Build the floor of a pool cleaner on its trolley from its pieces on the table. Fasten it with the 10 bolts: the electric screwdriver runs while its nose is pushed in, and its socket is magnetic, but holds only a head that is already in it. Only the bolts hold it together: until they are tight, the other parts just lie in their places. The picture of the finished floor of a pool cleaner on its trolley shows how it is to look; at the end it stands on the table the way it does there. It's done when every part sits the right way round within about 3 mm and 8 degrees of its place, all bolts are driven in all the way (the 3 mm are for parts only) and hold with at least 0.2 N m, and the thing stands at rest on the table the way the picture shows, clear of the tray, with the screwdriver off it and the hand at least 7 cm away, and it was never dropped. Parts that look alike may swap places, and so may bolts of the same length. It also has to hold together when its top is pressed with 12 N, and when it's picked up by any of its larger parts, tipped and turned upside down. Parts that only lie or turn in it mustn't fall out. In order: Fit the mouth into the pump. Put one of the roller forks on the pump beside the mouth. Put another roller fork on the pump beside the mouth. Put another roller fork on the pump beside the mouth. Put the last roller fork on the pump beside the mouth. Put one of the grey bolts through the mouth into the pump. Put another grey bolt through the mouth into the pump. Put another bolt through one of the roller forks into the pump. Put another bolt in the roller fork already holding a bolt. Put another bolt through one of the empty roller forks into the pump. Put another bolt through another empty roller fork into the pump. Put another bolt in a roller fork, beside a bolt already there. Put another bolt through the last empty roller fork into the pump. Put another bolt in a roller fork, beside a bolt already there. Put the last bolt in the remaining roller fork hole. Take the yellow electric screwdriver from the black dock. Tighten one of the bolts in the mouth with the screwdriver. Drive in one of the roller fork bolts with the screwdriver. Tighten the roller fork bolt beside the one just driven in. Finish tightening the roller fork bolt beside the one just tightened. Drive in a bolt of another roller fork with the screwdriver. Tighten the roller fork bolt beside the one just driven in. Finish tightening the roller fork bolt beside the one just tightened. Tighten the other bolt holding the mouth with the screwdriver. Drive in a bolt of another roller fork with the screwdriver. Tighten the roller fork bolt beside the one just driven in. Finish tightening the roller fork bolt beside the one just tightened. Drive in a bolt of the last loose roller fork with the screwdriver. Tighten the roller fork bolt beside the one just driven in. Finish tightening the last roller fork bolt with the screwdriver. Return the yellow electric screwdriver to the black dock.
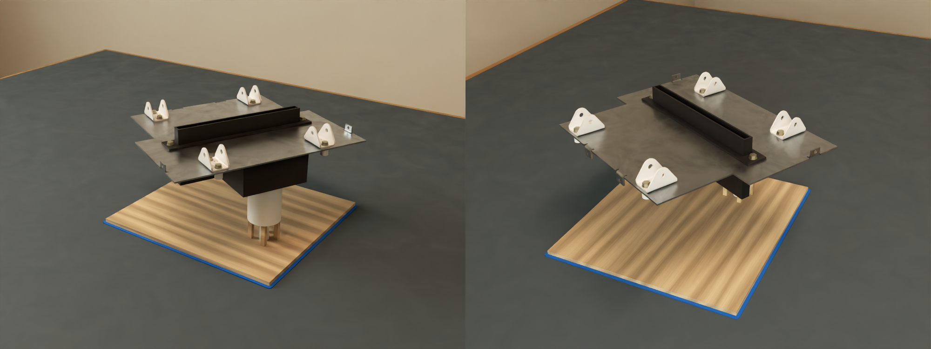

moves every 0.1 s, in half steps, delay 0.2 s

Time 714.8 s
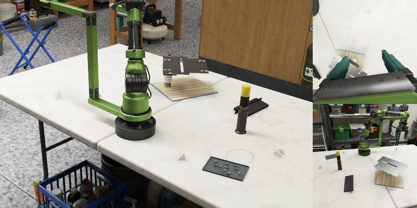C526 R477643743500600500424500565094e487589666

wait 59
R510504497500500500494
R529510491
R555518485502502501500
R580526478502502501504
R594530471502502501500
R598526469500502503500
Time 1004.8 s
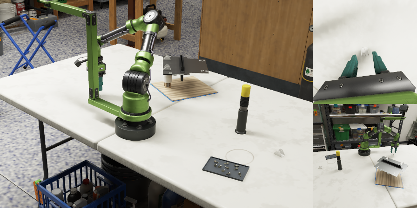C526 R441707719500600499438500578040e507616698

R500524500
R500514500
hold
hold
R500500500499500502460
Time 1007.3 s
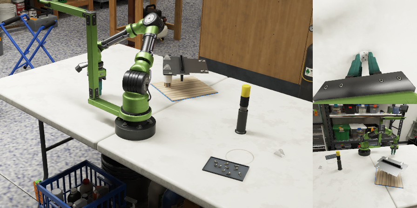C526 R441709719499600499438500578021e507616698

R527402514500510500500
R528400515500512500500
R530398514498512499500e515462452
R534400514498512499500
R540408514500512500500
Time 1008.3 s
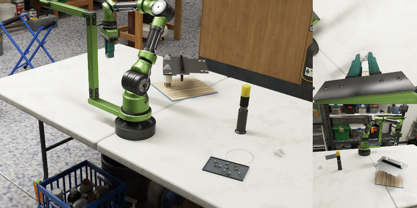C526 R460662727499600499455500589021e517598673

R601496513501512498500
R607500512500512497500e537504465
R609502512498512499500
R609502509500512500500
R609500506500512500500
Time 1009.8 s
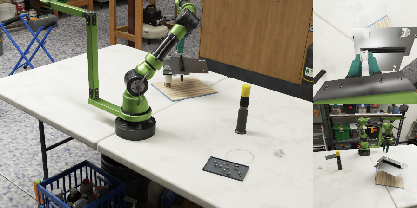C526 R545659732498600500488500599021e541604655

R592538502501512498500
R585552504500512500500
R570558506500510500500e533544516
R551558504500508500500
R529548504
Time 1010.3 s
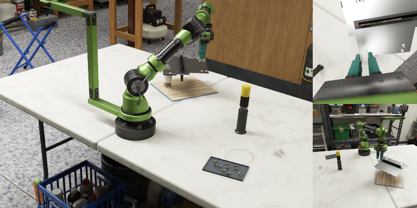C526 R569669733498600500499500600021e549614659

R512532501
R502518501501500498500
hold
hold
hold
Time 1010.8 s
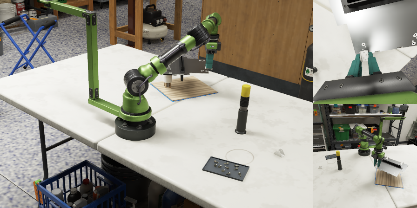C526 R575679733499600500502500600021e551618659

hold
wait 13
R493504500
R480506500500500497500
R476508503
R479510502
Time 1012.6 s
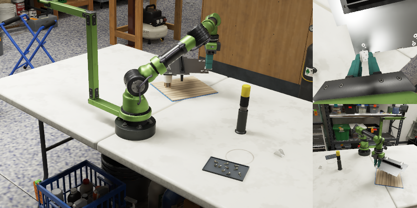C526 R573679733500600500502500600021e551617659

R487512501500500500500
R494512501
hold
R502504501
R500504503
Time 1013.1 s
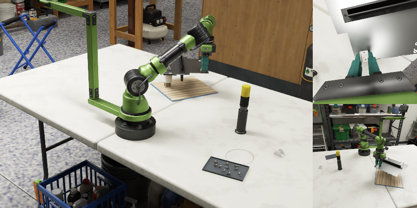C526 R570682734501600500502500600021e551617658

R499504502
hold
R497504500
hold
R497504498
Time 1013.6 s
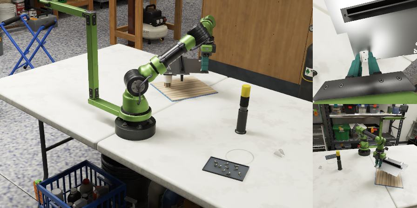C526 R570682734500600500502500600021e551617658

R500504497
hold
R501504498
hold
R502504501
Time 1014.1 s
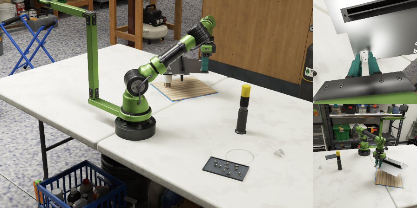C526 R570682734500600501502499600021e551617658

hold
hold
R500504500
hold
hold
hold
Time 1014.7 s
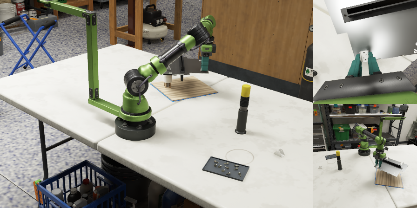C526 R570682734500600500501500600021e551617658

hold
hold
hold
hold
R500504500500500500515
R500504500500500500512
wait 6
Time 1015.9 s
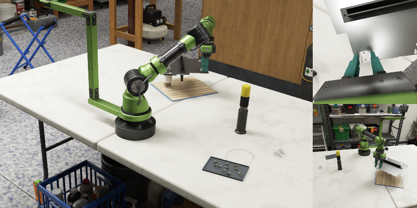C526 R570682734500600500501500600033e551617658

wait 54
R500490500e501502498
R500472500
R507460487500502500518
R521458464500506500500
R539464439500512500500
R550472423500514500500e499482443
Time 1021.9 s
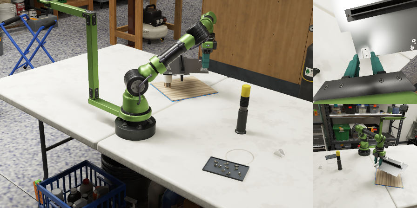C526 R572675730500600500504500600036e550614655

R555482416500516500500
R554492414500516500500
R553500412500516500500e499494443
R555506409500518500500
R555512409497518500500e491492457
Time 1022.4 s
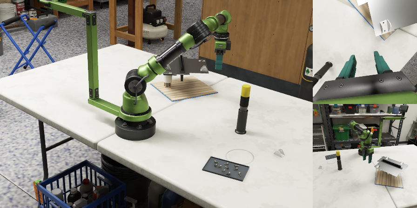C526 R586671708501600501518499598051e549610639

R557514410497516500500e483482473
R556514412500516500500e478478482
R557514410500516500500e479480488
R555514409500516500500e486486495
R557512410500516500500e493494500
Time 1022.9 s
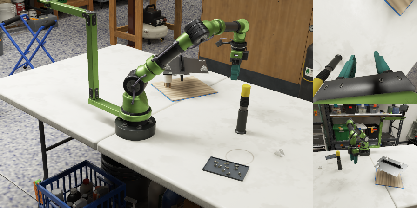C526 R603675682500600500534500594051e546606631

R557512410500516500500e500500503
R557514410500516500500e507506505
R557514410498518499500e513514507
R558514411498518499500e521520508
R556514412500516500500e526528509
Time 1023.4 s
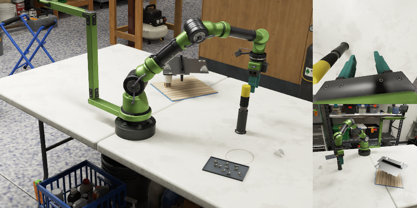C526 R618678660500600500547500588051e546607632

R551516411500516500500e530532507
R547518411500516500500e529536501
R540522410500516500500
R529524408498516499500e523536485
R517530404498516499500e518528486
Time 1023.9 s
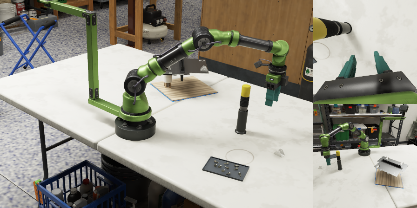C526 R632684634499600501561500579051e554616632

R506534406500516500500e512520487
R495538403500518500500e509516484
R490538404500518500500e506514485
R487538405500516500500e509520484
R488540420500514500500e512524487
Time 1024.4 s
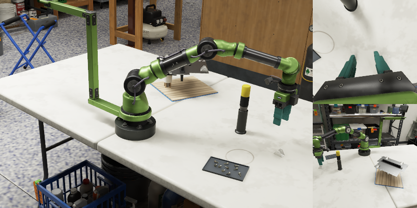C526 R632693608499600501573500568051e558623628

R492542445498510499500
R497540470e510520500
R499526487
R501512498
R500504500
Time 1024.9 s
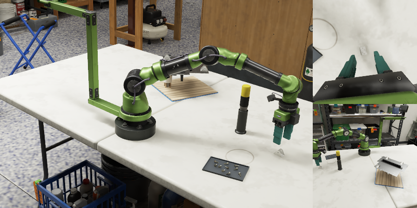C526 R631702598499600500577500564051e560628626

hold
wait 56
R500502500500500500488
R497506500490498493500
R493512500480496483500
R494520498475494477500e476448554
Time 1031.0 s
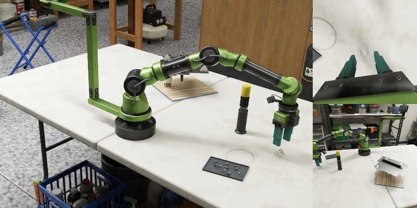C526 R631703598500600499577500564051e560626628

R493528495474494479500
R499534494483496486500
R503536492
R505532493498498499500
R503522495
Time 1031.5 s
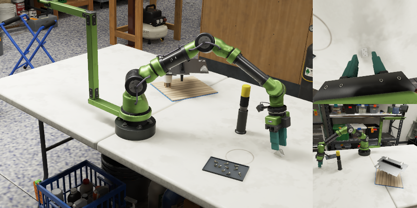C526 R630711597517597482574500567039e557620636

R502512497
hold
hold
R500500500500500500460
hold
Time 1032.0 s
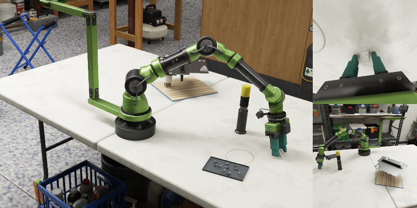C526 R630714596517597481573500568039e558622636

hold
hold
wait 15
R500498500
R500480500
R499458502
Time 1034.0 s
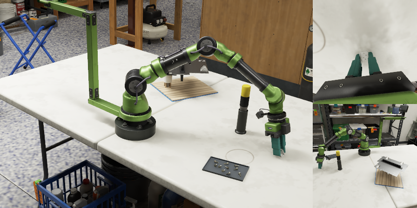C526 R630714596517597481573500568022e558622636

R495434511500498500500
R491416523500494500500
R490404532500490500500
R489400536499488502500
R489400539499488502500
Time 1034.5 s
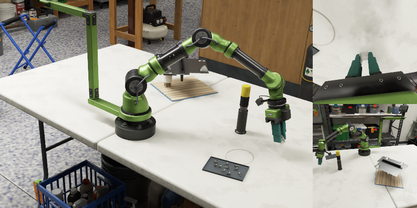C526 R628693601518597482570500572022e551612638

R488400541500488500500
R486408547502488501500
R486420554502488501500
R482438563500488500500
R476454574500490500500
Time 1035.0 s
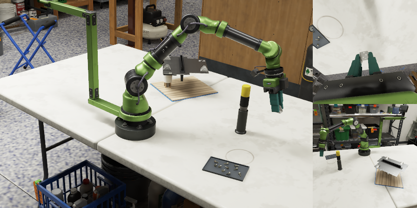C526 R625669614520597484561500579022e540601643

R473470586499490502500
R471484592500488503500
R471494599502488501500
R468500603500488500500
R467500604500488500500
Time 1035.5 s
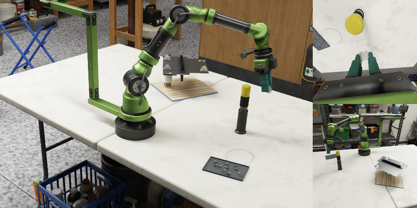C526 R617663638522597486552500585022e529594649

R467498604502488501500
R469500606502488501500
R470500604500488500500
R467500604500488500500
R467500604500490500500
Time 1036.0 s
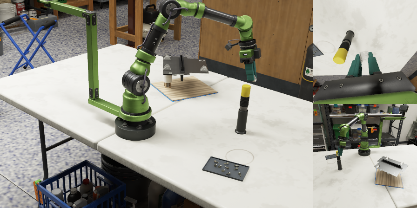C526 R608663666523597489543500591022e520592655

R466500606500488500500
R466500606502488501500
R467500604502488501500
R467500604500488500500
R466502603500488500500
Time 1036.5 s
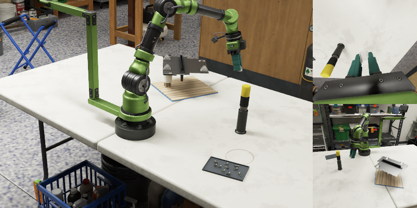C526 R598663694524597491533500595022e517592662

R466500606500488500500
R466500606500488500500
R467500604500488500500
R467500604502488501500
R467500604502488501500
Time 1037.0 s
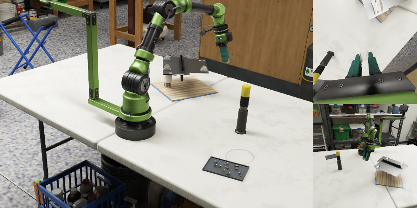C526 R588663722524597493522501598022e516597673

R466500606501488498500
R469502606501488498500
R469510601500488500500
R470522597500488500500
R469538591502488501500
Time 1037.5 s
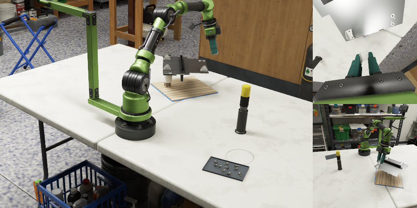C526 R580664747525597496512501599022e518609688

R474550585503488500500
R478554573501490498500
R481550560501490498500
R490538537
R497524515
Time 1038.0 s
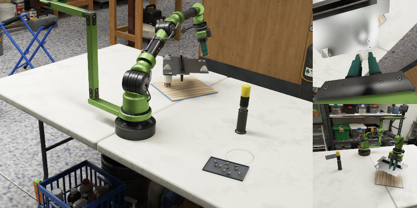C526 R573677769525597499502500600022e520628701

R500510503
R500504500
hold
hold
hold
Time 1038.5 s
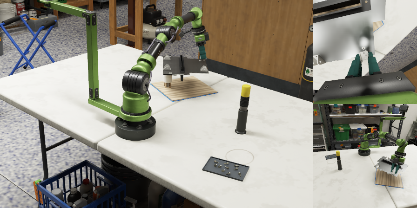C526 R572679770525597500502500600022e520631702

hold
hold
R500500500499500502500
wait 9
R497502500
R492506501
R489510502
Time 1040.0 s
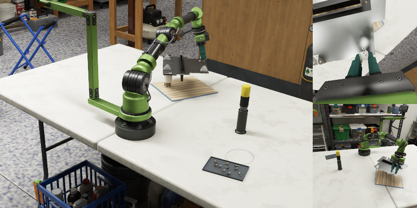C526 R572680770525597499502500600022e521632702

R492512501
R496510502
R499508502
R500508500
hold
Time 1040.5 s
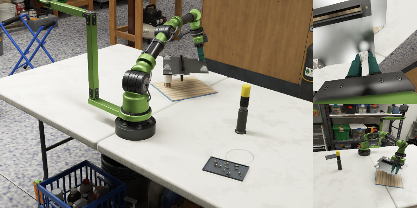C526 R571682770525597499502500600022e519630702

R499504502
hold
hold
R496502502
R496502499
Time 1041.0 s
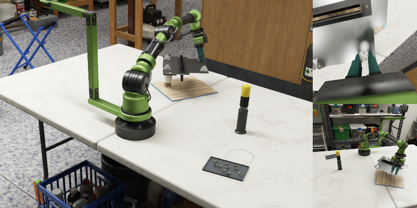C526 R571682770525597499502501600022e519630702

hold
R497502498
R498502499
R501502498
hold
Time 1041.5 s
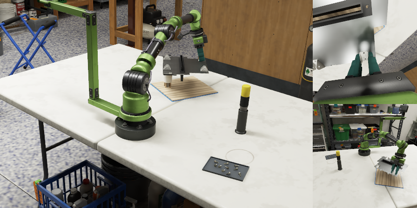C526 R571682770525597499502500600022e519629702

R502502501
R500502503
hold
R499502502
hold
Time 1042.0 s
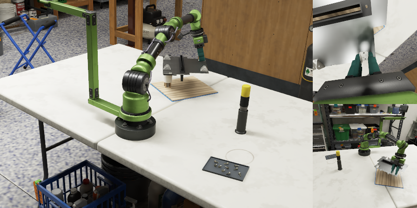C526 R571682770525597499502501600022e520630702

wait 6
R499502502499500502515
R499502502499500502512
hold
hold
R500500500
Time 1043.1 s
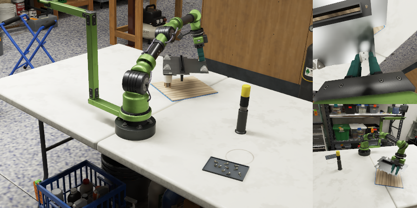C526 R571683770524597498502501600037e520631703

hold
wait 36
R500498500
R500484500503500500500
R500466497504500498540
R500456476502500501540
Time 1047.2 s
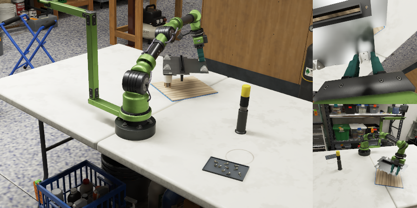C526 R571682770524597499502501600034e520630702

R502458445499502504540
R504466419498502506540
R503476404499502509540
R503486396499502509530
R504496395500504507500
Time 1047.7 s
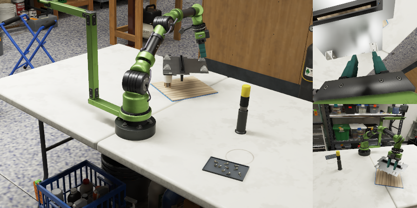C526 R571672755521598499503500600064e516611690

R501506395500504507500
R502512394499502509500
R502514394499502509500
R502514394500504507500
R502514394500502507500
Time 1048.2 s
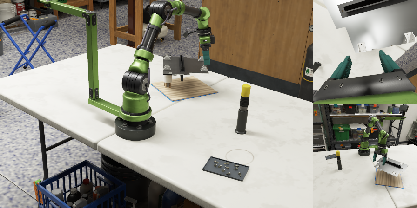C526 R573673726514599499505500600079e513596672

R502514394499502509500
R504514395499504509500
R505514393500502507500
R505514393500502507500
R504514395500502507500
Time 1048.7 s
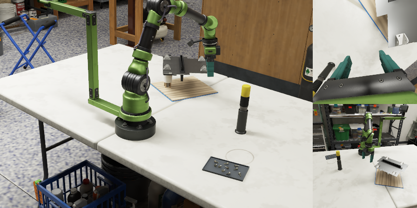C526 R574676701508600499507500600079e510589658

R503512396500504507500
R504510395500504507500
R504510395500502507500
R504508395500502507500
R504508395500502507500
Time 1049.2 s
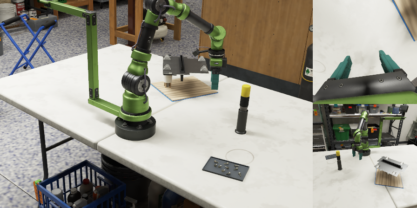C526 R576680670501600500510500600079e509587649

R504506395500502507500
R502504394500502507500
R501502392501504508500
R502500391501504508500
R501500392500502507500
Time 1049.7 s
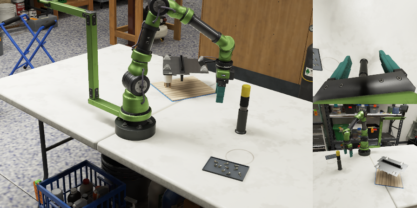C526 R577681641494600501512500599079e512587644

R501500392500502507500
R501500392500502507500
R500500394500502507500
R501502395500502507500
R501506395500502507500
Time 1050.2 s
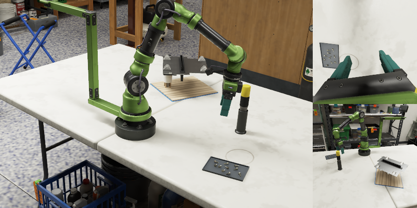C526 R577681615487599502514500599079e521590639

R502512398500504507500
R502522401500504507500
R501534405500502507500
R501544410501502506500e566554466
R500550414501502506500e573566474
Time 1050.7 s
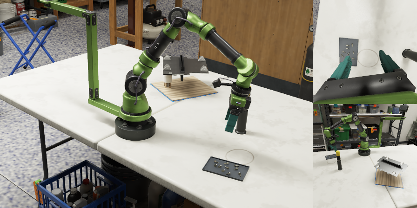C526 R578685587480598503516500599079e536598630

R502550432501502506500e563562481
R501546454e545550485
R502534477499500502500
R501518491e515518506
R500508500
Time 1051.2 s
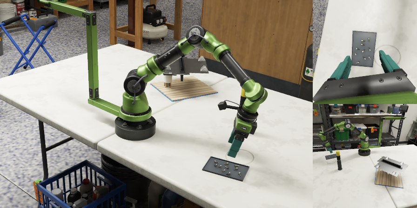C526 R578698570476597505518499598079e550613625

hold
hold
hold
hold
hold
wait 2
